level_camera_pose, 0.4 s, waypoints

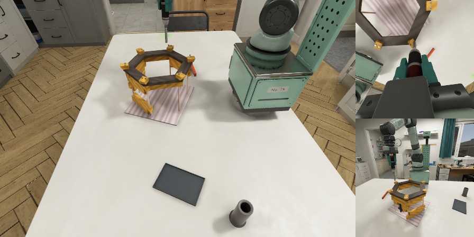R -53 214 829, -1 100 -1, -75 0 66, 30. Camera 584, -1 72 70, 100 1 0
R487554457499600499425500566030

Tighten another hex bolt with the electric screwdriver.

R488555457499600499425500566000
